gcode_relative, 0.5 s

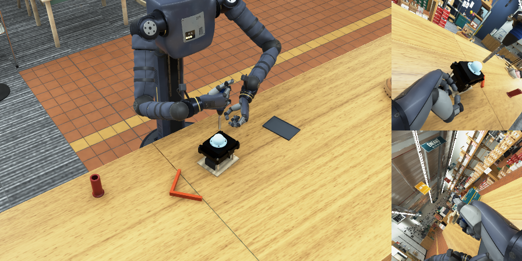R 531 -139 358, -36 93 9, 93 35 13, 0, tips 68 94 79, 21 36 74, 5 29 64, -11 27 63, -28 39 74. L 484 -94 104, -21 -89 -41, -97 14 18, 3, tips 18 -34 106, 18 -61 108, 6 -43 74, -10 -40 66, -22 -39 59. Base. Camera 1607 -1094 1415, -60 44 -67, 60 80 -1

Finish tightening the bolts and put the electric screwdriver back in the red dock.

T1 G91 G1 X-55.8 Y46.8 Z-50.8 A-2.2 B-3.4 C-1.5 S0.0
T2 G91 G1 X0.0 Y0.0 Z0.0 A0.0 B0.0 C0.0 S2.9
